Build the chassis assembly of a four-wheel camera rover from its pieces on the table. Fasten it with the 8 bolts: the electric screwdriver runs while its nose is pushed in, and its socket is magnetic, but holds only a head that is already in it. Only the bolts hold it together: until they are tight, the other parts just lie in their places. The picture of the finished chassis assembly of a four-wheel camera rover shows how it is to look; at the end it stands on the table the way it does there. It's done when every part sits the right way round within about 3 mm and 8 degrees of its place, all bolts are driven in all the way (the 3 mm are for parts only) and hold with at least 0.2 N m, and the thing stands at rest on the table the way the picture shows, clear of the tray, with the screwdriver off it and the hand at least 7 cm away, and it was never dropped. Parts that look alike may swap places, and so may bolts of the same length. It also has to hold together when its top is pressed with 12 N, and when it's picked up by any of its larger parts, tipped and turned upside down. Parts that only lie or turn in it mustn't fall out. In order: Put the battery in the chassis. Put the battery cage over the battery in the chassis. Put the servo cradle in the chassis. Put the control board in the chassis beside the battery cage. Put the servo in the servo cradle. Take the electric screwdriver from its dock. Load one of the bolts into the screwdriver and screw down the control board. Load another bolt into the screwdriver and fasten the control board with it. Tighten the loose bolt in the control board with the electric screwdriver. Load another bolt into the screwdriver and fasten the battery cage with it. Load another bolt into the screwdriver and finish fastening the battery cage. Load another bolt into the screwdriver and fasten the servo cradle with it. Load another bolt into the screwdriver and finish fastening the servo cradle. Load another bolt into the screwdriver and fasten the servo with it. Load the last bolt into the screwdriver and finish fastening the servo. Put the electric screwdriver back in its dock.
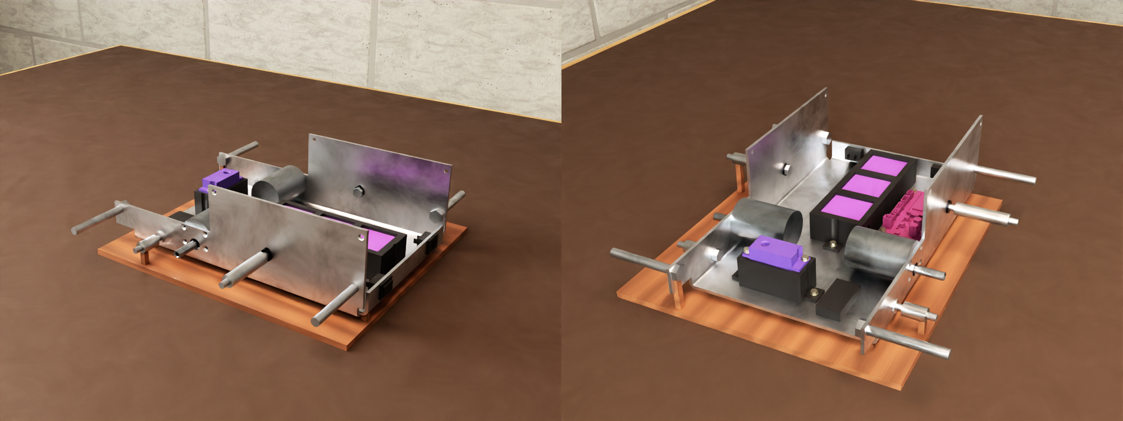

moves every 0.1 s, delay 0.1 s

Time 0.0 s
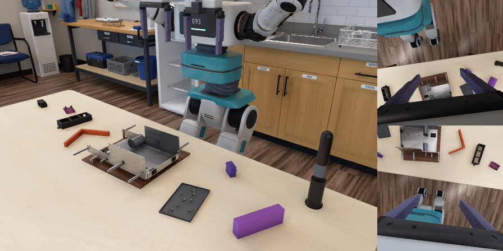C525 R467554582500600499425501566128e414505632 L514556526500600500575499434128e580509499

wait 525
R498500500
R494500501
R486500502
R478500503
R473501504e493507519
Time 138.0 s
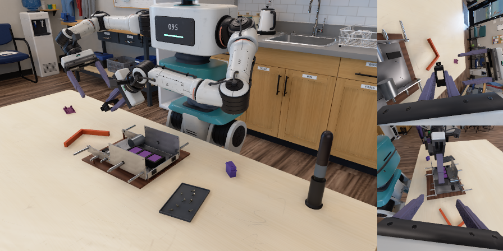C525 R407598545552572454420522444104e394541648 L427606523446568549447427543026e529570454

R467518537521519498500 L508516483482498478500
R467518538520520499500 L509515483482498478500
R466519538519521500500e508503511 L508514483482498478500
R466519538518521500500 L508513484482498479500e458472516
R466519538518522501500 L508512485483498481500
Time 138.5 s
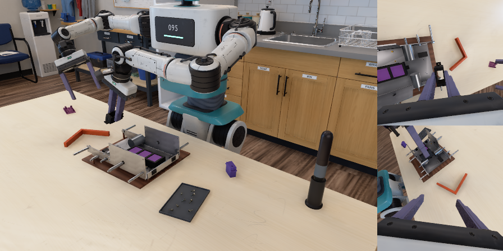C525 R388608566538586466407536489104e399541654 L431615514479596519424472558026e507555459

R467518538517522502500e506502507 L507511487485498484500
R468518537516523502500 L506514491489499488500
R467518537515523503500 L504518494493499492500
R468518537515524504500 L502524497496499496500
R469517537514524505500 L502529499
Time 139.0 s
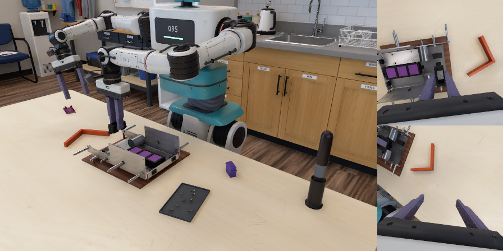C525 R368619588520596482415526545104e402542658 L433626509500600500419500559026e496553466

R468517538513524506500 L500528500500500500500
R468516539512525507500 L500524500e500509503
R469517537510524507500e503502503 L500516501
R471518533508521507500 L500508501
R477518525507516505500 L501503500
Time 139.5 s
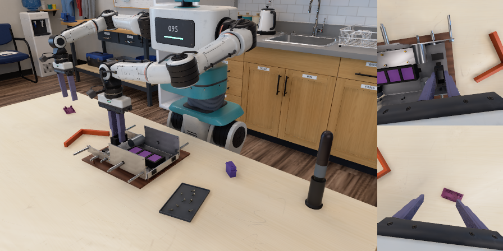C525 R353628606505600494438507578104e404542659 L434635510500600500419500559026e496559467

R484516517505511504500
R492513509503506503500
R497509503
hold
R500501500500500500500
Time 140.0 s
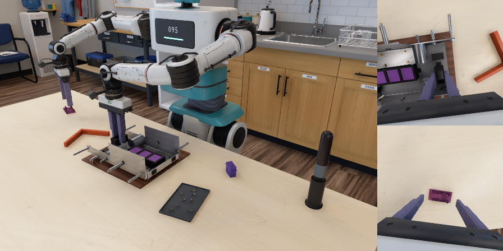C525 R348634611501600499447501585104e402542658 L434635509500600500419499559026e497559467

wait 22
L500501500
L500502500
L500503499
L500504499
L500505499
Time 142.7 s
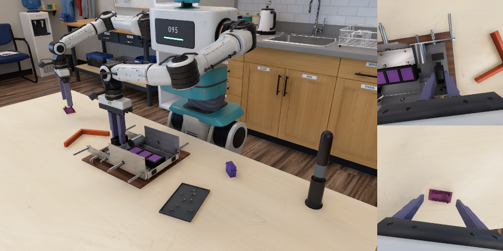C525 R348634611501600499447501585104e402542658 L434636509500600500419499559026e497559467

L500506500
L500506500
L500505500
L500503500
hold
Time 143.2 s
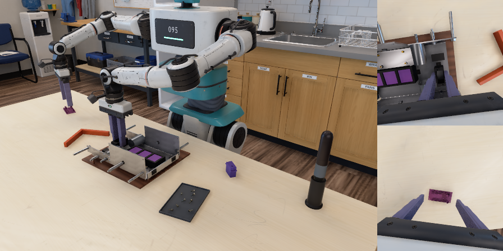C525 R348634611501600499447501585104e402542658 L434639509500600500419499559026e497561468

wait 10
L500501500500500500515
L500501500500500500510
hold
hold
hold
hold
L500500500
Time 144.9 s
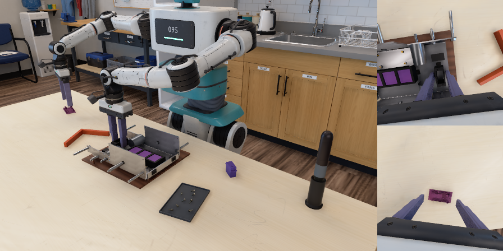C525 R348634611501600499447501585104e402542658 L434639509500600500419499559036e497561468

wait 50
R500502500 L500499500
R500506500 L500496500
R500511500 L500490500
R500518500 L500481500
R501521500 L500474500
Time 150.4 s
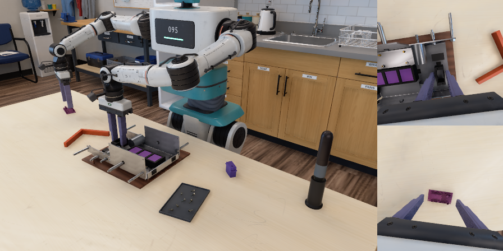C525 R348639611501600499447501585104e401543657 L434634509499600500419499559036e497559467

R501517501 L500470499
R500511501 L500471499
R500508500 L500477500
R500505499 L500486501
hold
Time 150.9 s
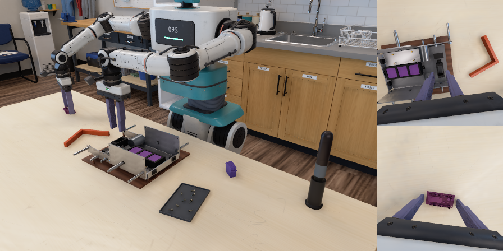C525 R348645611501600499447501585104e400544655 L434621509499600500419499559036e497552466

L500499500
hold
R500500500500500500474
R499500500
hold
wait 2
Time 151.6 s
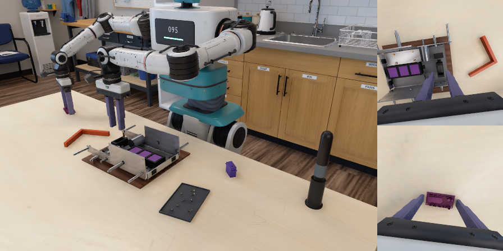C525 R348645611501600499447501585089e400544655 L433621509500600500419499559036e497552466

hold
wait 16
R500499500 L501499499
R500496500 L504496495
R500491499 L509492490
R501484497 L516487484
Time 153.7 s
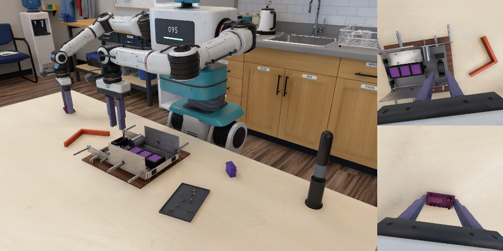C525 R348643611501600499447501585088e400543655 L435619507500600500419500559036e499551464

R503477494 L522484478e524488481
R505471489 L529482472
R509467482 L533483469
R513464476 L535484467
R515462472 L535484466
